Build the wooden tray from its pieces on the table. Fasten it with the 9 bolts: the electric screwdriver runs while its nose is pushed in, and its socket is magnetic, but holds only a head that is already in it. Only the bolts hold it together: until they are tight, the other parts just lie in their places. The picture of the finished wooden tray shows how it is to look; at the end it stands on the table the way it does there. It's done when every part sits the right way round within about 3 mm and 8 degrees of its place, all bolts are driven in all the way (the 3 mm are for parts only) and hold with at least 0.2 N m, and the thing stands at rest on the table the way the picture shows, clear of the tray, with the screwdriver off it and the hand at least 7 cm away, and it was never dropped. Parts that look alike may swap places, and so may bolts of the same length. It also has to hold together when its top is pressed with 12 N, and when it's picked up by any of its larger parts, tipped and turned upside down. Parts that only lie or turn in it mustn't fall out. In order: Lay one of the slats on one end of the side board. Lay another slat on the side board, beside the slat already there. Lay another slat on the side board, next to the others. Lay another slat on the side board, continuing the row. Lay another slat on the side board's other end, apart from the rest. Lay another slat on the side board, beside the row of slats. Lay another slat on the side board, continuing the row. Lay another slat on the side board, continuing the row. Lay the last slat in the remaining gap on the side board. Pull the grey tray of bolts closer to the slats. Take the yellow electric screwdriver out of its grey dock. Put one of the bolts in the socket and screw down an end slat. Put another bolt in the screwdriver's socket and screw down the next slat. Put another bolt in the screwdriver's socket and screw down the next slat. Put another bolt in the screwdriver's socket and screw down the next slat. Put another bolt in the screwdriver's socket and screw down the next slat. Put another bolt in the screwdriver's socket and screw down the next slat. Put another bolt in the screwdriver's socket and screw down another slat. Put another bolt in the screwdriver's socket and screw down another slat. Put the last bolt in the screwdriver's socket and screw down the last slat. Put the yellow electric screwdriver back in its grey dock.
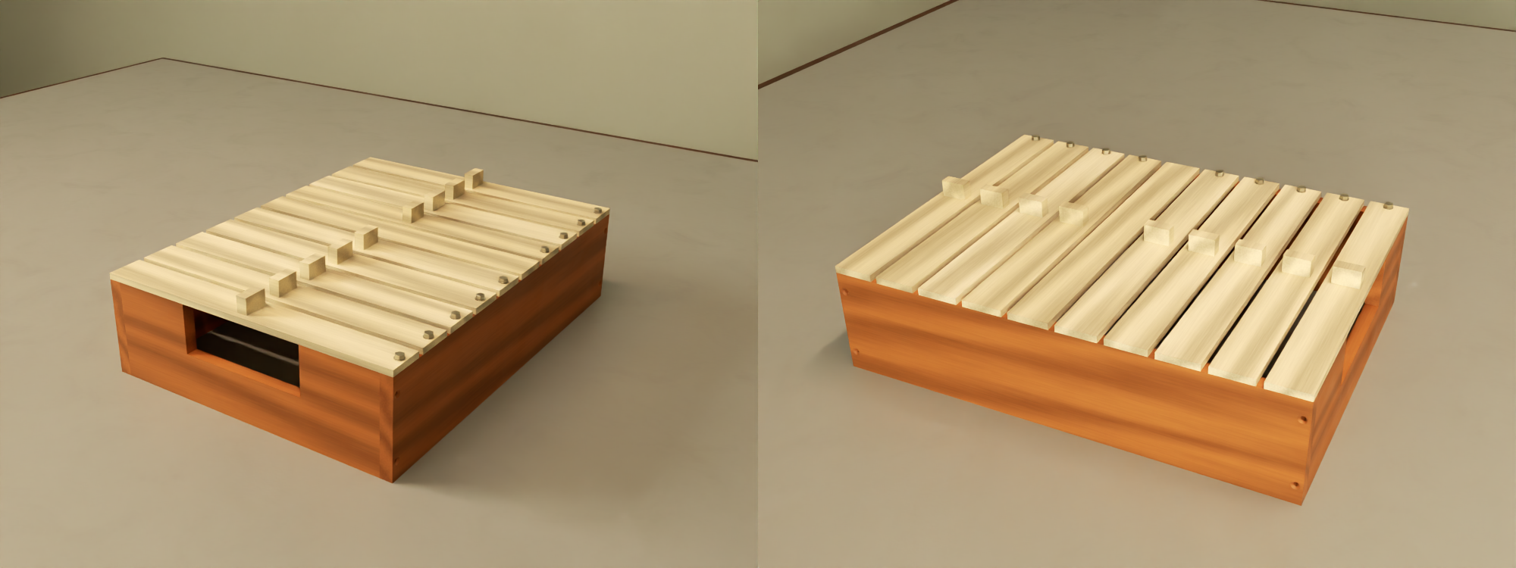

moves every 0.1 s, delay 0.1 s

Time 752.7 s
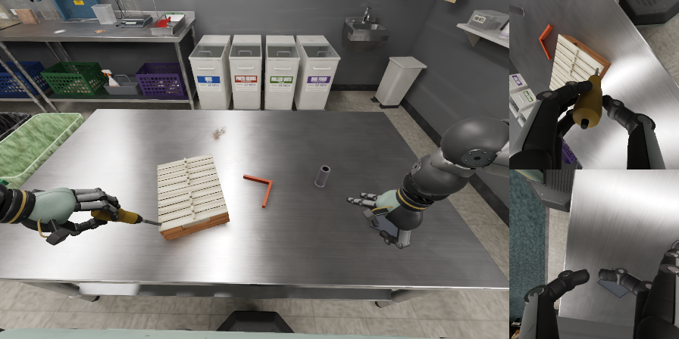C548 R583625308500600500471500596012t500484629i523601631m500514631r477603629e640538265 L409610313535586536435550443030t500519644i523488644m500471646r477486645e357562221

L528489530498504505500
L530487534499504506500
L532486534498505506500e506461566
L534485534498505505500
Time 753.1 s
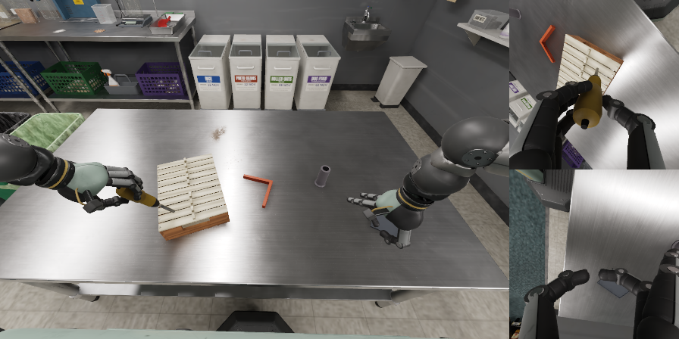C549 R583626308500600500471500596012t500484629i523601631m500514631r477603629e640538265 L422606327530591530427542446030t500519644i523488644m500471646r477486645e356547248

L535486533498505505500e520461563
L534487533498505506500
L533485535498506506500
L534486535497506505500e537471554
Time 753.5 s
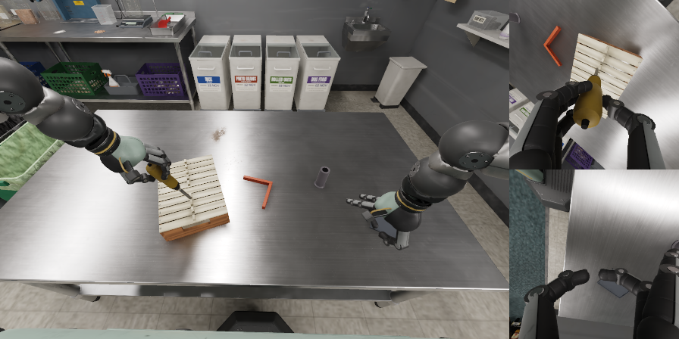C549 R583627307500600500471500596012t500484629i523601631m500514631r477603629e639538265 L436602342524594523420533450030t500519644i523488644m500471646r477486645e366533274

L533486536497506505500
L532486535498506505500
L533488535498505505500e548476540
L532489534497505505500e553472535
